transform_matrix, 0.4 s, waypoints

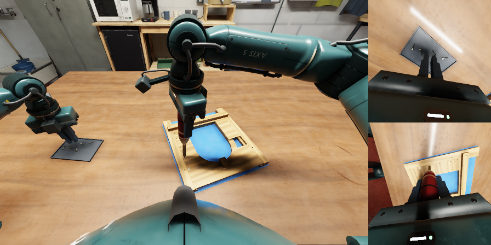R 367 -2 168, 0 1 -100, 94 34 0, 34. L 426 408 47, 0 0 -100, 38 -92 0, 7. Base. Head 0 44. Camera 111 0 433, 72 0 -69, 0 -100 0
right matrix: -0.345 0.939 -0.003 0.367 0.939 0.345 0.011 -0.002 0.011 0.001 -1.000 0.168; gripper: 0.034
left matrix: 0.925 0.380 0.001 0.426 0.380 -0.925 0.001 0.408 0.002 0.000 -1.000 0.047; gripper: 0.007
base: 0.000 0.000 0.000
head: 0.001 0.767

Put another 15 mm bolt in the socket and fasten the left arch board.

right matrix: -0.345 0.939 -0.003 0.367 0.939 0.345 0.011 -0.002 0.012 0.001 -1.000 0.164; gripper: 0.000
left matrix: 0.925 0.380 0.002 0.426 0.380 -0.925 0.001 0.407 0.002 0.000 -1.000 0.047; gripper: 0.009
